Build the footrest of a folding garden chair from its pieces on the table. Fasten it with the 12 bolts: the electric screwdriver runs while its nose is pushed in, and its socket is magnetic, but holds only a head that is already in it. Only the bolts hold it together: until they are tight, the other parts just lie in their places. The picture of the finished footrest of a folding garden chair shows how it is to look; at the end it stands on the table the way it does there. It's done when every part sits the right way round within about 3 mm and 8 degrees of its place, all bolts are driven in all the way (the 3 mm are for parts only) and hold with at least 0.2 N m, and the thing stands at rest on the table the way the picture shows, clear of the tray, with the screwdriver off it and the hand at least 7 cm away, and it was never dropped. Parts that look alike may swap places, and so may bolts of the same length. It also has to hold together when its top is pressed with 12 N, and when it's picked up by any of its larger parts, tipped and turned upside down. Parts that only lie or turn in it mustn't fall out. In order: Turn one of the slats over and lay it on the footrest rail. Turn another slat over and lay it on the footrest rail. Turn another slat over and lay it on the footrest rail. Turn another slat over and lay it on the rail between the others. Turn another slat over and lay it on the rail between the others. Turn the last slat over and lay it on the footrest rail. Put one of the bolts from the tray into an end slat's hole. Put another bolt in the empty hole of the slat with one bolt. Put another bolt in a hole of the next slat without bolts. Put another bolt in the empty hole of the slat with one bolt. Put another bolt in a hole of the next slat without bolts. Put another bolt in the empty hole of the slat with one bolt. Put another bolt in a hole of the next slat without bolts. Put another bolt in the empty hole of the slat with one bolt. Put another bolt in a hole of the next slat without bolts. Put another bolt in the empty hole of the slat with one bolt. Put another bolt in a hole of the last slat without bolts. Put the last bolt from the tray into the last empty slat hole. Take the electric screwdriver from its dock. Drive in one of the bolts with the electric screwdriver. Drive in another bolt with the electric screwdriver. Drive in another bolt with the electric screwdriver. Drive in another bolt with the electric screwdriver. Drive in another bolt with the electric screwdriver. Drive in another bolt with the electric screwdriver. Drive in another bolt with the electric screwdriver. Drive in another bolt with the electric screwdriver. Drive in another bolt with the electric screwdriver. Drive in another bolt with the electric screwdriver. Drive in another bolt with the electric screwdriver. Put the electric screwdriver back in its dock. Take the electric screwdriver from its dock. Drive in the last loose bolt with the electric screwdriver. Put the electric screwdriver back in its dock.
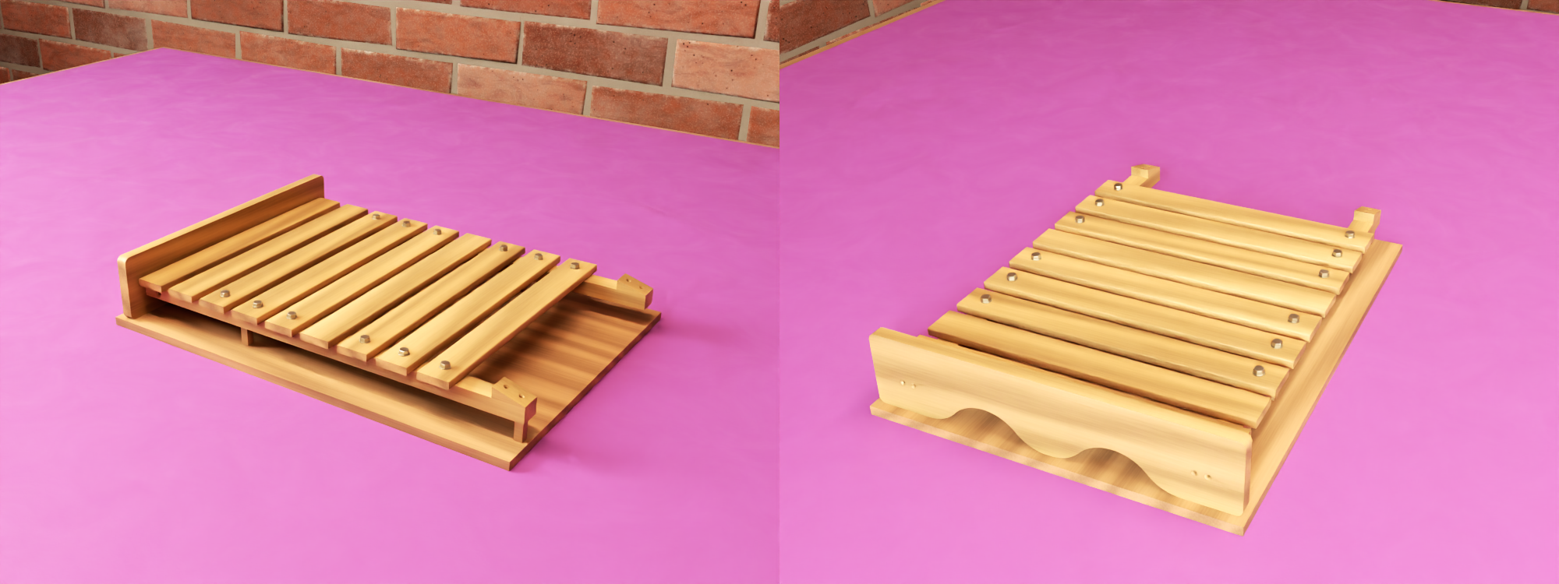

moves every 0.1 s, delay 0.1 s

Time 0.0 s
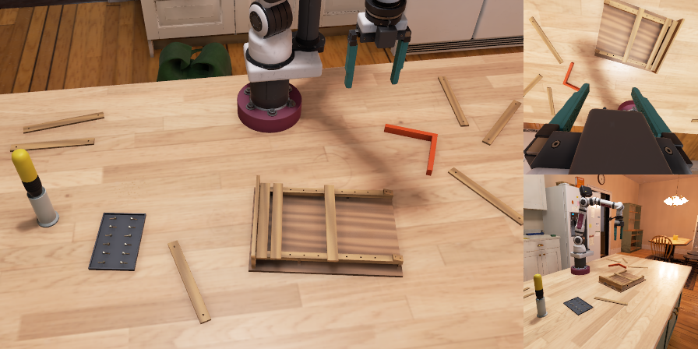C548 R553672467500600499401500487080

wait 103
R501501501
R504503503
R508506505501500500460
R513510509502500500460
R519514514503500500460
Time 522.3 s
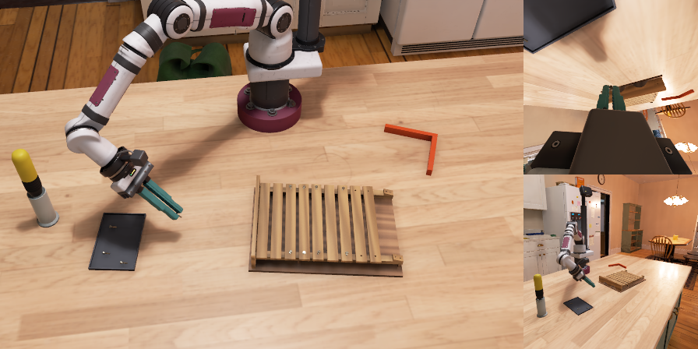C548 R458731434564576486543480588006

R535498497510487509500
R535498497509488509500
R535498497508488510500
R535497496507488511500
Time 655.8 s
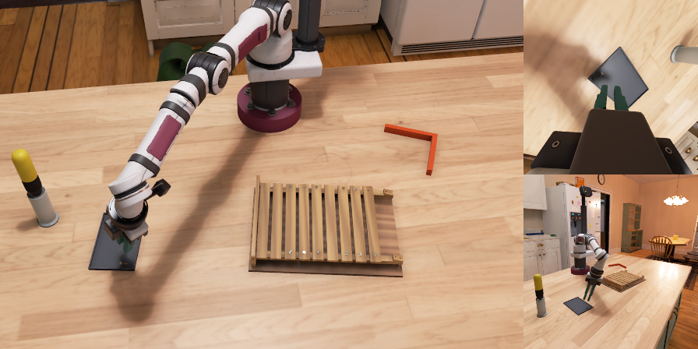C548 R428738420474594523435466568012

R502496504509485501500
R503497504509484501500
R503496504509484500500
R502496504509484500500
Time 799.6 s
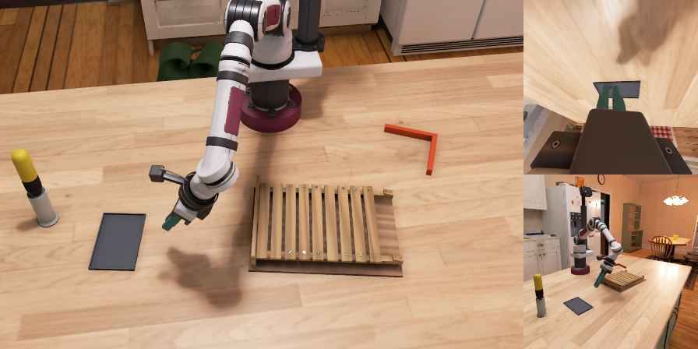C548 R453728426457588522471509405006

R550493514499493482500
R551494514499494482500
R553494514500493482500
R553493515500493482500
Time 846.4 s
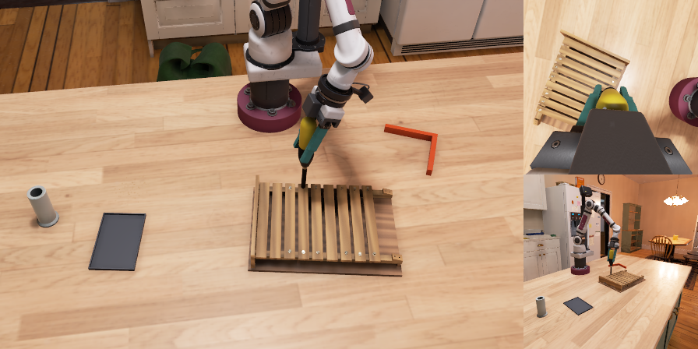C548 R519711458465593491472499596034

R500503500
hold
R499503500
hold
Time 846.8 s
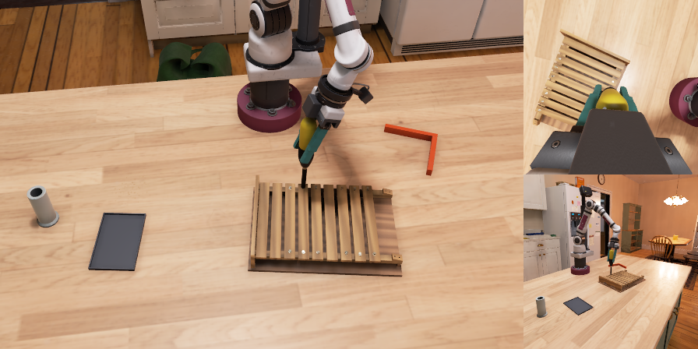C548 R519711458465593491472499596034

hold
R500503500
hold
R500504500
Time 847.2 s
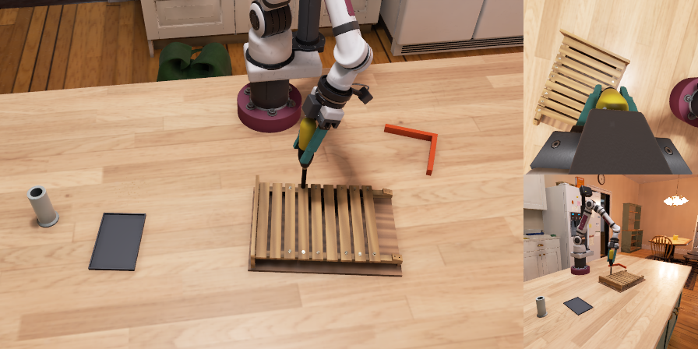C548 R519712458465593491472499596034

hold
R499505500
R499506500
hold
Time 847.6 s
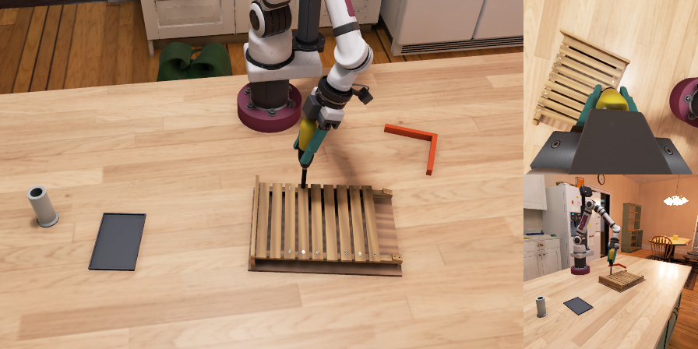C548 R519712458465593491472499596034

R499507500
hold
hold
hold
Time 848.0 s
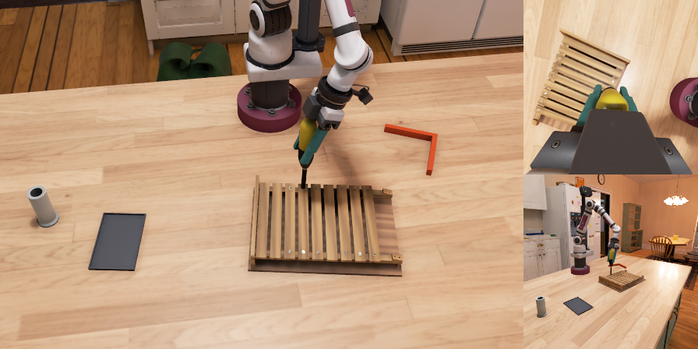C548 R519712458465593491472499596034

hold
hold
hold
hold
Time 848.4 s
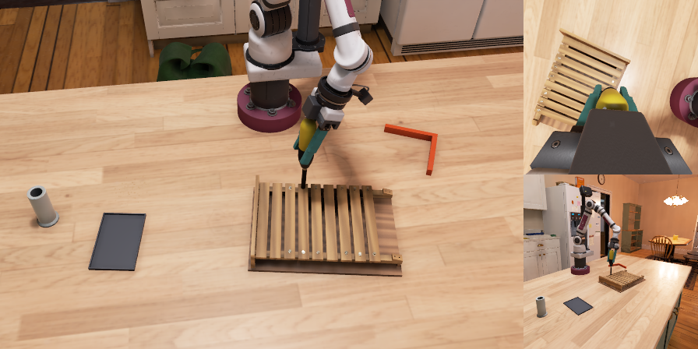C548 R519712458465593491472499596034

hold
hold
hold
hold
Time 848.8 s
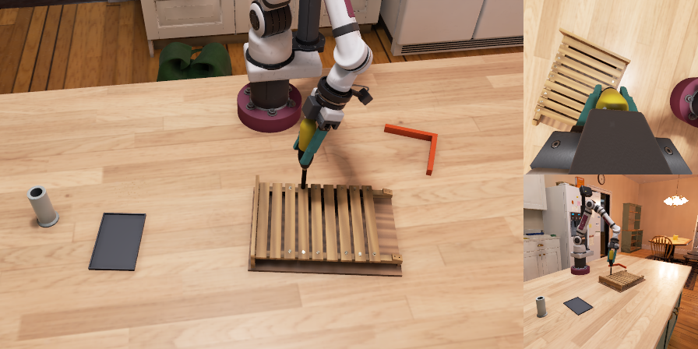C548 R519712458465593491472499596034

hold
hold
hold
hold
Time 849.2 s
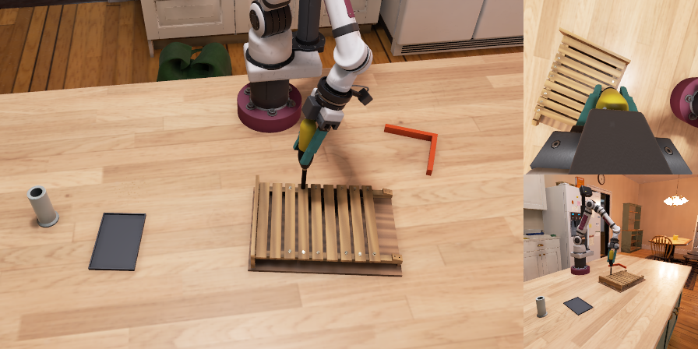C548 R519713458465593491472499596034

hold
hold
hold
hold
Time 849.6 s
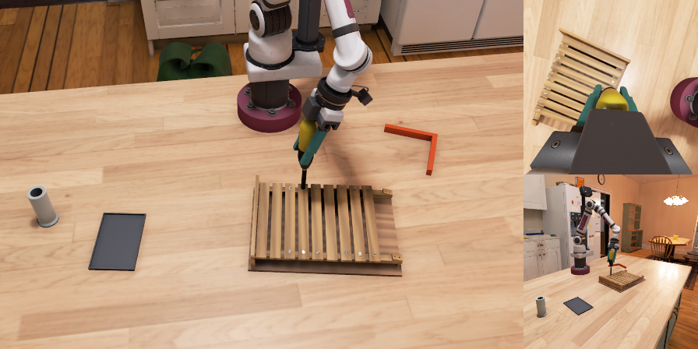C548 R519713458465593491472499596034

hold
R499504500
hold
hold
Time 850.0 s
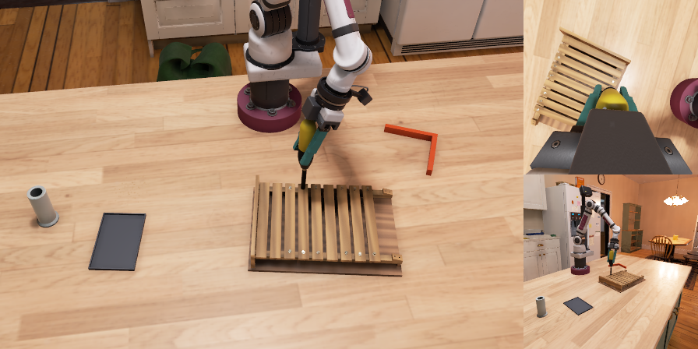C548 R519713458465593491472499596034

hold
hold
hold
hold
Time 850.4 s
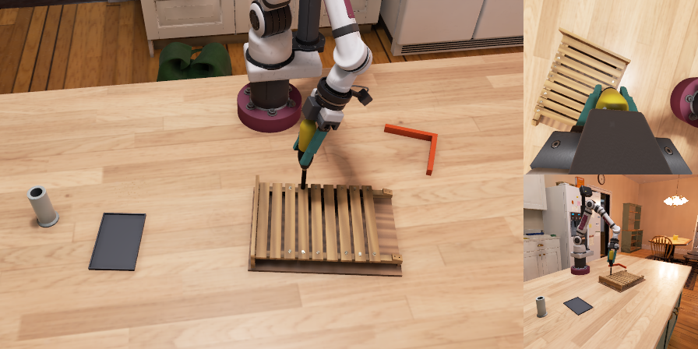C548 R519713458465593491472499596034

hold
hold
hold
hold
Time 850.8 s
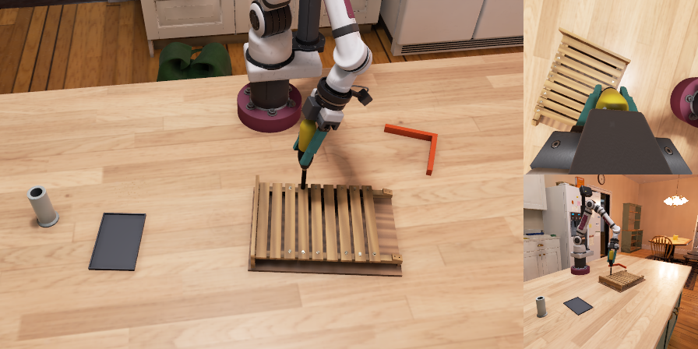C548 R519713458465593491472499596034

hold
hold
R500501500
R500499500
